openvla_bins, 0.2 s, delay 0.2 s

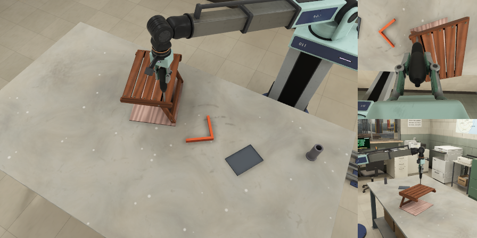R -62 -165 1108, 0 55 83, -92 -33 21, 30. Base. Camera 1177, 0 -55 -83

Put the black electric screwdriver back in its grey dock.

128 128 127 128 128 128 51 128 128 128
